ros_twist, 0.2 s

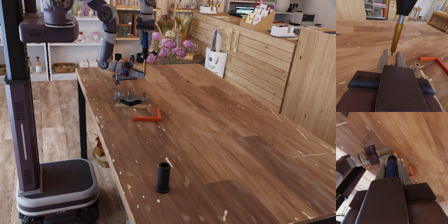R 502 -55 1070, 3 4 -100, 87 -50 0, 35. L 495 -52 887, 86 -47 -20, -48 -88 0, 24. Base. Camera -12 -1694 1426, 35 85 -40, 93 -35 7

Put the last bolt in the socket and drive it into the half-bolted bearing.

right_twist: {linear: {x: 0.001, y: -0.002, z: 0.014}, angular: {x: 0.00, y: 0.00, z: 0.00}}
right_gripper: {position: 0.024}
left_twist: {linear: {x: -0.051, y: 0.006, z: -0.016}, angular: {x: 0.09, y: 0.07, z: -0.11}}
left_gripper: {position: 0.007}
cmd_vel: {linear: {x: 0.000, y: 0.000}, angular: {z: 0.00}}
